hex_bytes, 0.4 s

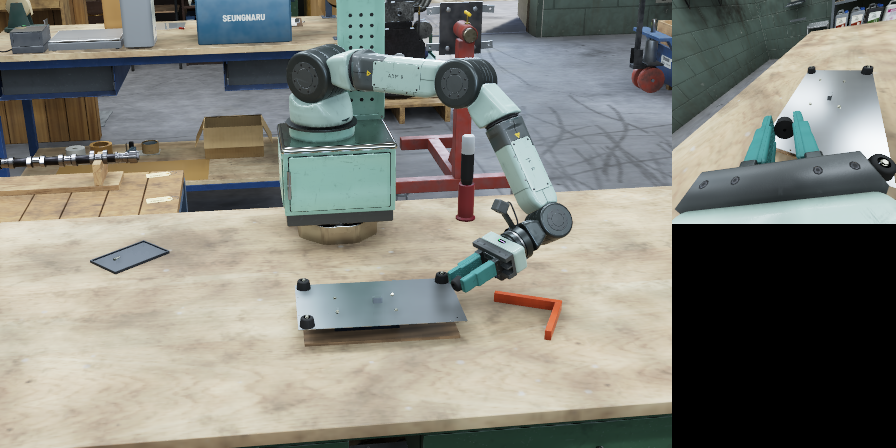R 219 740 1532, -81 28 -51, -53 0 85, 27. Camera 838, -1 38 93, 100 2 0

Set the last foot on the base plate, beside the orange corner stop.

73078F98B88296F7D4C17
